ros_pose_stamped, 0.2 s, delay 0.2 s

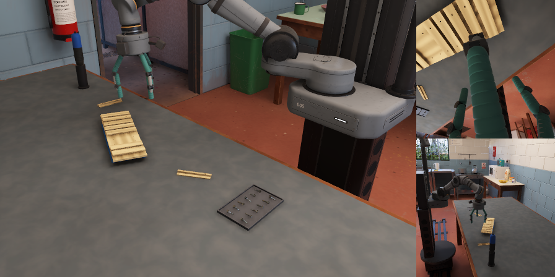R 408 -480 108, 2 15 -99, -10 -98 -15, 120. Base. Camera 1070 537 612, -60 -63 -49, -73 69 1
pose: {position: {x: 0.4078, y: -0.4798, z: 0.1077}, orientation: {x: -0.996, y: 0.053, z: -0.004, w: 0.077}}
gripper: {position: 0.1200}
base: {forward: 0.0000, left: 0.0000, turn_left: 0.000}

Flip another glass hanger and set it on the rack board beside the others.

pose: {position: {x: 0.4079, y: -0.4797, z: 0.1076}, orientation: {x: -0.996, y: 0.053, z: -0.004, w: 0.077}}
base: {forward: 0.0007, left: -0.0179, turn_left: 0.000}
